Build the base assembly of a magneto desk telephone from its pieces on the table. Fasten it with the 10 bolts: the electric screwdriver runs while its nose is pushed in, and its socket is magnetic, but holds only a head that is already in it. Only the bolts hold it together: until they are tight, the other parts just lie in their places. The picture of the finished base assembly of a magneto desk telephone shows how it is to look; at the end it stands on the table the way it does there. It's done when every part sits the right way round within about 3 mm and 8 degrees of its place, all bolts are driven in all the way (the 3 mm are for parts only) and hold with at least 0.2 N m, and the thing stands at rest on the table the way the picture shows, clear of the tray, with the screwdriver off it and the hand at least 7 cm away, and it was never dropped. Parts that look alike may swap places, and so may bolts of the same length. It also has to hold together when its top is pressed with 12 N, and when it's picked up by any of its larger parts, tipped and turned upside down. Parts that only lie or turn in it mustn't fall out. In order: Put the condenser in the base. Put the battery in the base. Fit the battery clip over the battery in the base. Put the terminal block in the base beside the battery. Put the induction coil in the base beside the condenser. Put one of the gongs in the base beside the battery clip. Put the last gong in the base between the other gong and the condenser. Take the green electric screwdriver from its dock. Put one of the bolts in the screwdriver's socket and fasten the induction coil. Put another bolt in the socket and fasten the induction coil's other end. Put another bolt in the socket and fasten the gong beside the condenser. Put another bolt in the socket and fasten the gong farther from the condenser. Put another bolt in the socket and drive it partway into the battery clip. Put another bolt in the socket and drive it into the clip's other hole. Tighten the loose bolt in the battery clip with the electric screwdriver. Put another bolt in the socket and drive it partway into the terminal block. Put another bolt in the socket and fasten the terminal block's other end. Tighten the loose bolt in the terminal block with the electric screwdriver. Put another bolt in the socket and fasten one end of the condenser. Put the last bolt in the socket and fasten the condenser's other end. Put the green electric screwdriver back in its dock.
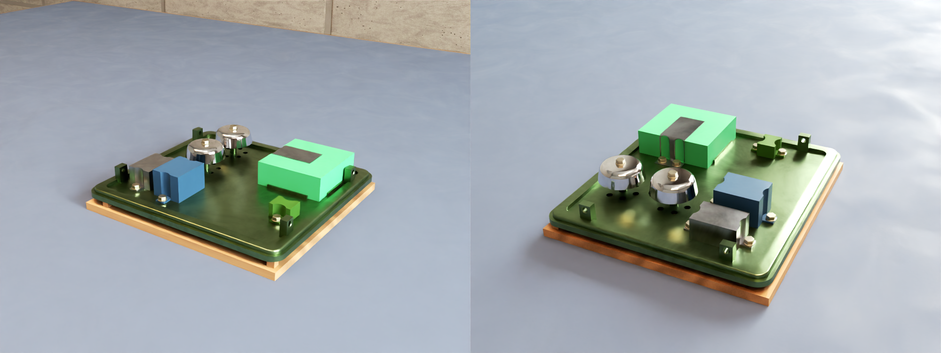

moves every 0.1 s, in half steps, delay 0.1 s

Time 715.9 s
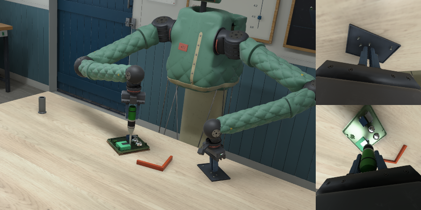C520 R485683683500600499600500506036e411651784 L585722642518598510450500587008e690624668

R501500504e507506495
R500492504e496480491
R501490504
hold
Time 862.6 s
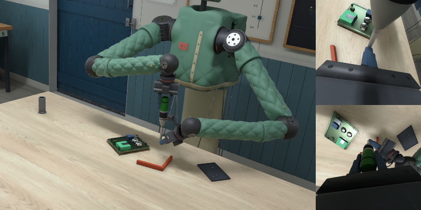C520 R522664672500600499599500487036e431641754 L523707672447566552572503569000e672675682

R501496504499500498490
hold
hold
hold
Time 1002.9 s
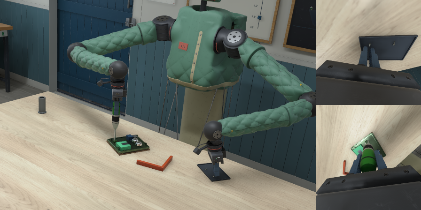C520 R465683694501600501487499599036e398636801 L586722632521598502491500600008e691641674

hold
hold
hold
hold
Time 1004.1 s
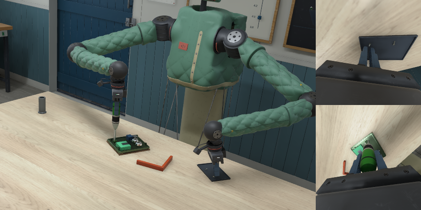C520 R465683695500600500487500599036e398637801 L586722632521598501491500600008e691640674

hold
hold
hold
Re530582499
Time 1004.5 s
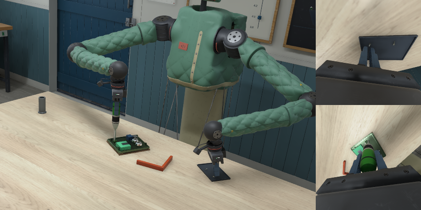C520 R465683695500600500487500599036e398637801 L586722632521598502491500600008e691641674

R499508503
R500490504
R499466503
R500466504
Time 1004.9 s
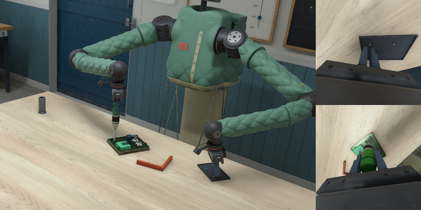C520 R465682694500600501487499599036e401646801 L587722632521598502491500600008e691641674

R501476504
hold
hold
hold
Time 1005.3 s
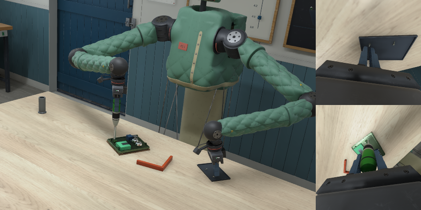C520 R465678695500600500487500599036e400644801 L586722632521598501492500600008e691640674

hold
R500496500
R505496491
R510498483
R513500478
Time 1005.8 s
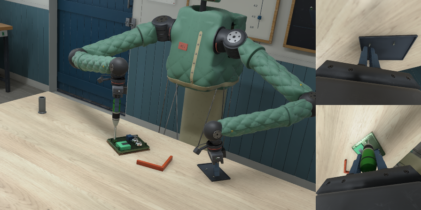C520 R466679694500600500487500599036e401644800 L586722632521598502491500600008e691640674

R511504478
R504506490
R500506500
hold
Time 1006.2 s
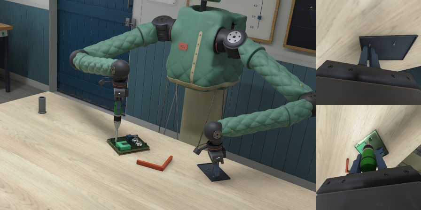C520 R468680689500600501487499599036e403645796 L586722632521598502492500600008e691640674

R499496507
hold
hold
R501496502501500502500
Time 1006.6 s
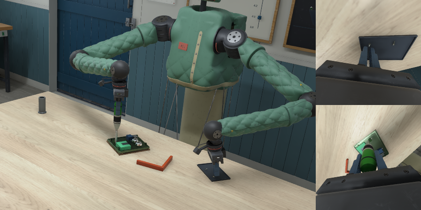C520 R467681690501600500487500599036e402646797 L586722632521598501492500600008e691640674

hold
hold
hold
hold
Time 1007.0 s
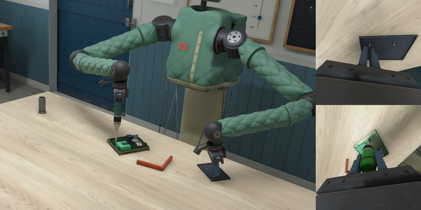C520 R468681690500600501487499599036e403645796 L587722632521598502491500600008e691640674

hold
hold
hold
hold
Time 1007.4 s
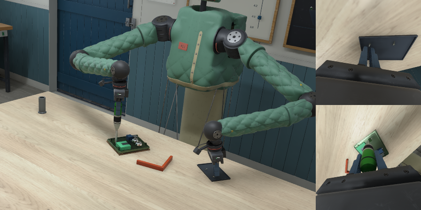C520 R468681690500600500487500599036e403645796 L586722632521598502491500600008e691640674

hold
hold
hold
hold
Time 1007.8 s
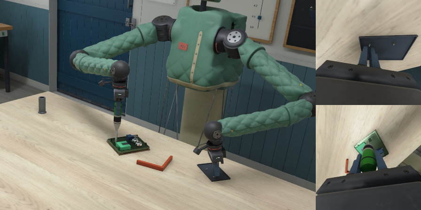C520 R468681690500600501487500599036e403645796 L586722632521598502491500600008e691640674

R500494504
hold
R502494506
hold
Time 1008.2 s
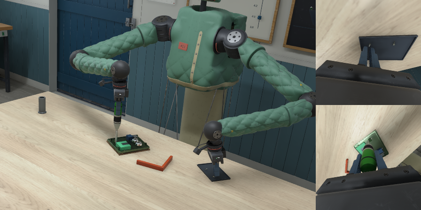C520 R468681690500600500487500599036e403645796 L586722632521598502491500600008e691640674

hold
R499494503
hold
hold
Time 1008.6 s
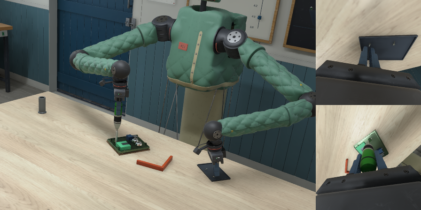C520 R468681690500600500487500599036e403645796 L586722632521598502491500600008e691640674

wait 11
R501496502
hold
hold
hold
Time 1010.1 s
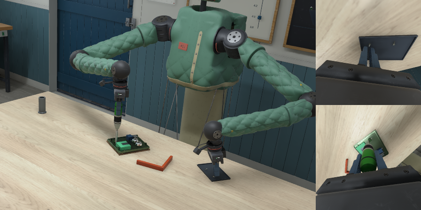C520 R468681690500600501487499599036e403645796 L586722632521598502491500600008e691640674

hold
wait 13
R500498504
hold
R500500504
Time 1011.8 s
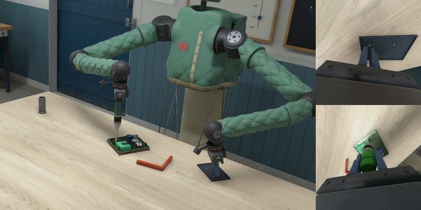C520 R468681690500600500487500599036e403646796 L586722632521598502491500600008e691640674

hold
R501500502500504500500
R501498502500528500500
R499498503500556500500
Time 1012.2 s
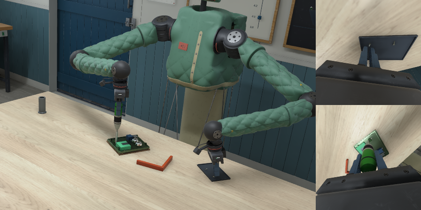C520 R468682690500600500490500599036e403646796 L586722632521598502491500600008e691640674

R499496503499574498500
R500496504500580500500
R500496504500578500500
R499498503500576500500
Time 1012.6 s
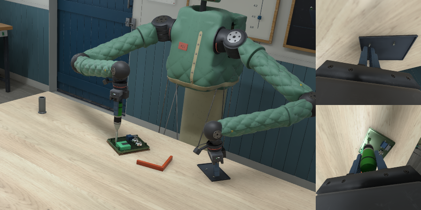C520 R468682690500600500540500592036e404650797 L586722632521598502491500600008e691640674

R499498503499578498500
R499498503500580500500
R500498504500580500500
R499498503500574500500
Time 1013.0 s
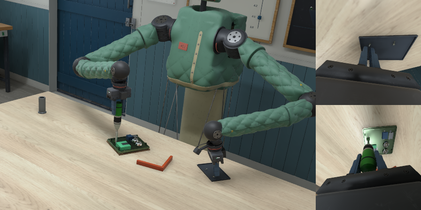C520 R468682690500600500583500556036e407656797 L586722632521598502491500600008e691640674

R499498503500550500500
hold
hold
R500498504498500501500
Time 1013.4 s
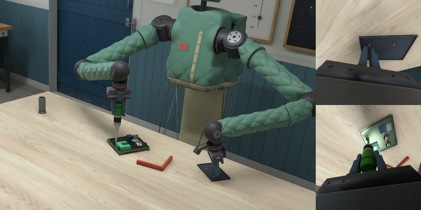C520 R468682690500600500595500530036e409659797 L586722632521598502491500600008e691640674

hold
hold
Re520528492
hold
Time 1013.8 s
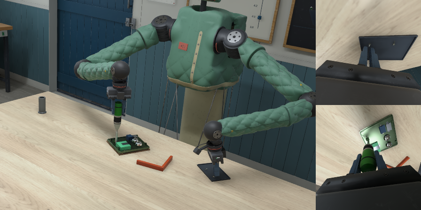C520 R468682690500600500595500530036e409660797 L586722632521598502491500600008e691640674

R501500502
R499504503
R501506502
R499506503
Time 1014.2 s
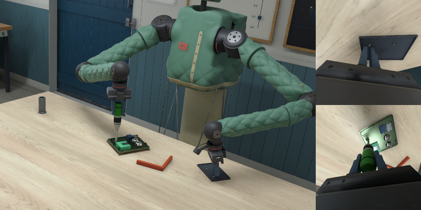C520 R468682690500600500595500530036e411663797 L586722632521598501491500600008e691640674

R501506502
R501506502
R501508502
hold
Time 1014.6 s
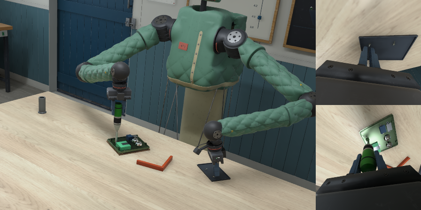C520 R468683690500600500595500530036e411663797 L586722632521598502491500600008e691641674

hold
R499508503
hold
hold
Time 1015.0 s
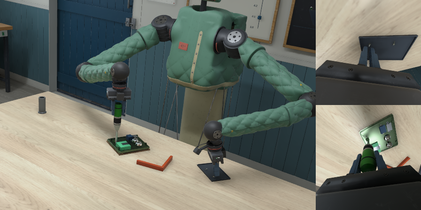C520 R468683690501600500595499530036e411663797 L586722632521598501491500600008e691641674

R501510504
hold
hold
R499508503
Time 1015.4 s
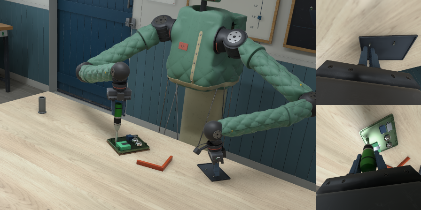C520 R468683690500600500595500530036e411664797 L587722632521598501491500600008e691641674

hold
hold
R501510502
hold
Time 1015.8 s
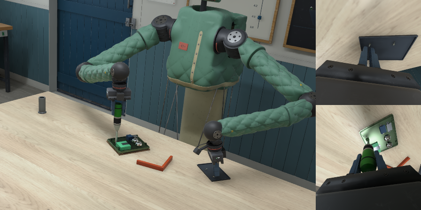C520 R468683690501600500595499530036e411664798 L586722632521598502491500600008e691641674

R501508502
hold
hold
hold
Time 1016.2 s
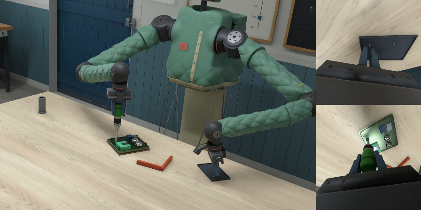C520 R468683690500600500595500530036e411664797 L586722632521598502491500600008e691641674

hold
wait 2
Re521530498
R500504504
R500484504e491480493
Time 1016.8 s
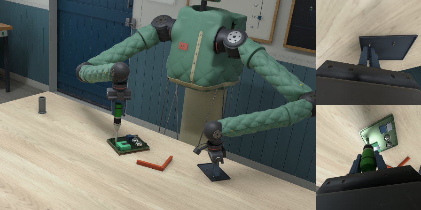C520 R468683690500600500595500530036e412665797 L586722632521598501491500600008e691641674

R497462503e465434488
R497464503
Re492476490
hold
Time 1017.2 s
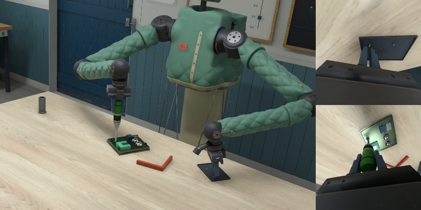C520 R467679690500600500595500530036e408658797 L586722632521598502492500600008e691641674

R501492502
hold
R499494503
hold
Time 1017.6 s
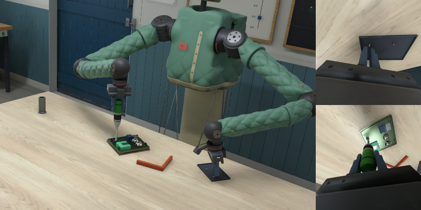C520 R468678690500600499595500530036e408657796 L586722632521598502491500600008e691640674

hold
hold
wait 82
L499498503500504500500
L499504503500510500500
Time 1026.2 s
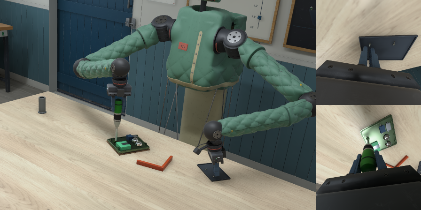C520 R468678690500600499595500530036e408657797 L586722632521598501492500600008e691640674

L501508502500514500500
L501508502500510500500
L501506504
L501506504
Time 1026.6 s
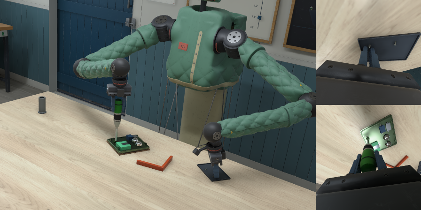C520 R468678690500600499595500530036e408657797 L586724632521598500499500600008e691641674

L501506504
hold
L499496503
hold
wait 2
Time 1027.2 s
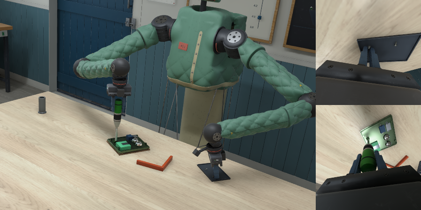C520 R468678690500600499595500530036e408657797 L587725632521598500499500600008e691641674

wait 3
L499496503500500500503
L501496502500500500503
L501496502500500500496
hold
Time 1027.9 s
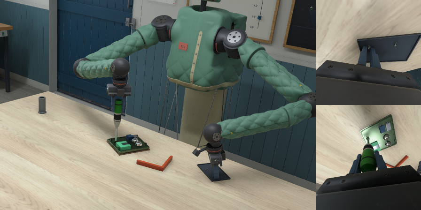C520 R468678690500600499595500530036e408657797 L587725632521598500499500600011e691641674

hold
hold
L499496503498500501495
hold
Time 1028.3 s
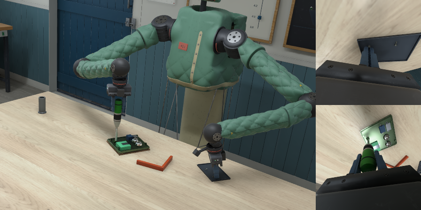C520 R468678690500600499595500530036e408657797 L587725632521598500499500600004e691641674

hold
L501496502
hold
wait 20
R501486502e498486490 L499486503
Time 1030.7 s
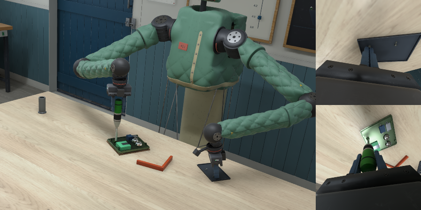C520 R468678690500600499595500530036e408657797 L587725632521598500499500600002e691641674

R503472501500498500500e488460486 L500472504
R518458497500482500500e478424472 L484460513510508504500
R543456489500460500500e478394455 L457460528527522513500
R562460482500444500500e491404441 L434468539537532522500
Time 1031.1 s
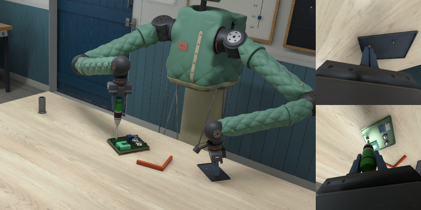C520 R469674690500600500594500534036e405649795 L586720633520598502501498600002e692640674

R571466478500436500500 L424478546542538529500
R574472479500434500500 L421484549542538535500
R572470480499432498500 L417482551541538537500
R568470481497432499500 L417480551538538541500
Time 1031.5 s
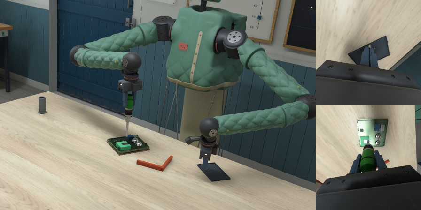C520 R483668685500600500571500570036e406636783 L571716641505597526528474592002e686644672

R566472482498432501500e533476442 L416482553537536543500
R566470482500434500500e527446439 L419482550533534545500
R568466481500434500500e527432438 L419482550532532548500
R570466481500434500500 L417482546529530551500
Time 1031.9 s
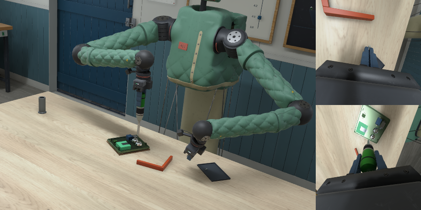C520 R496664681500600500531500595036e411629772 L554713651487585551560466573002e678651671

R571468482500434500500 L416482544528528553500
R570468481499434498500e544478444 L418480544527526556500
R570468481499434498500 L422480547525522557500
R564472483497440499500 L428480551520518550500
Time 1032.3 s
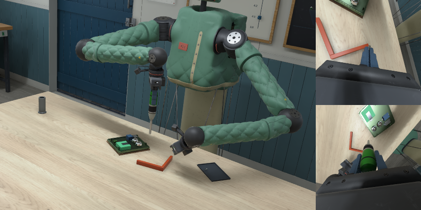C520 R511658676500600500484500599036e418620760 L537710660472565570583480552002e668663672

R555482487498448501500 L434484557515512542500
R537496490500464500500 L451488550508506525500
R520508496500480500500 L473496539504502511500
R508510499 L487496522
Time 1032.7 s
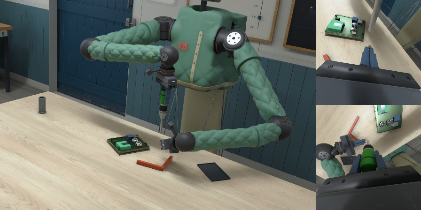C520 R522655673500600500449500586036e426617752 L524707670462547580591501542002e661674676

R501504502
hold
R500496504
hold
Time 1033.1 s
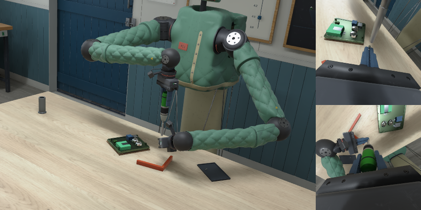C520 R523658672500600500447500585036e426618752 L523707672462546580591502542002e660675676

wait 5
R501494502500498500500
hold
R500494504
hold
hold
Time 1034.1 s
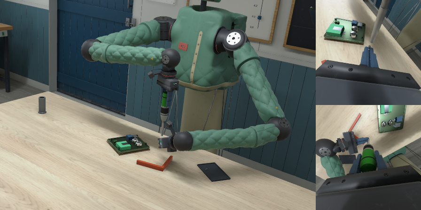C520 R523658672500600500446500584036e427618752 L523707672462546580591502542002e660675676

hold
hold
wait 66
R500504504
R499514507
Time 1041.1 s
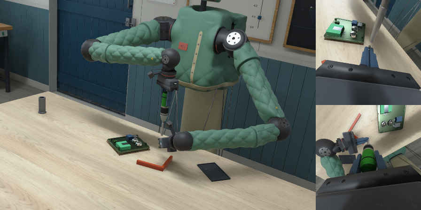C520 R523658672500600500446500584036e426618752 L523707672462546580591502542002e660675676

R499518507
R498514505 L499496503
R500504504 L499494503
hold
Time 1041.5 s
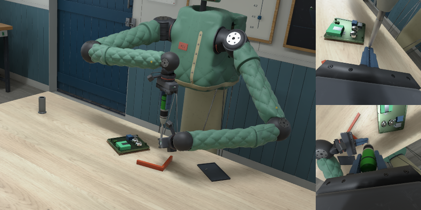C520 R522662673500600500446500584036e426621752 L523707672462546580591502542002e660675676

R501494504
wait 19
R499496503
R499500503
R499502503500510500500
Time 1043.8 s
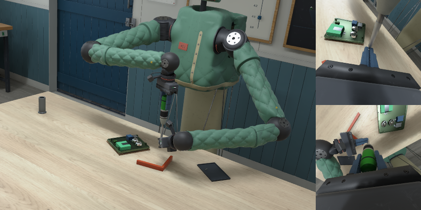C520 R523662673500600500446500584036e426621753 L523707672462546580591502542002e660675676

R499500503500550500500
R501498502499590498500e506518498
R500498504499608498500 Le489500494
R500496504500612500500
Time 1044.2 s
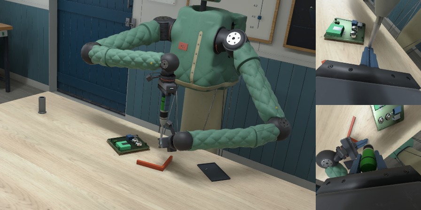C520 R522663673500600500476500597036e426623753 L523707672462546580591502542002e660675676

R500496504500614500500
R500498504500612500500
R500496504497612499500
R501496502498614501500
